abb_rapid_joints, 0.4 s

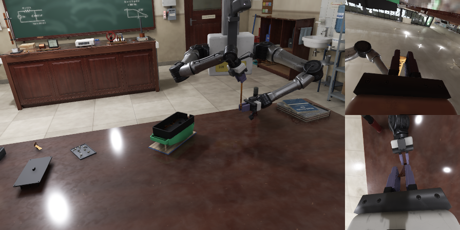R joints 83 21 -65 95 107 -93 -44, 480 7 347, -27 41 -87, 86 52 -2, 16. L joints 79 39 -121 117 -66 -39 -42, 468 22 167, 52 -85 -2, 85 52 -2, 15. Torso joints 312. Base. Camera 1910 -253 779, -91 -9 -41, -7 100 -6
T_ROB_R: MoveAbsJ [82.6,20.7,-65.3,94.5,106.9,-92.7,-44.4], vmax, fine, tool0;
T_ROB_R: g_MoveTo 15.8;
T_ROB_L: MoveAbsJ [79.2,38.9,-121.1,117.1,-65.7,-39.3,-41.8], vmax, fine, tool0;
T_ROB_L: g_MoveTo 15.3;
Set_torso [312.3];
Set_base [0.0,0.0,0.0];

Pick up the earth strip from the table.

T_ROB_R: g_MoveTo 0.1;
T_ROB_L: MoveAbsJ [79.0,38.9,-121.0,117.0,-66.3,-39.5,-41.7], vmax, fine, tool0;
T_ROB_L: g_MoveTo 29.3;
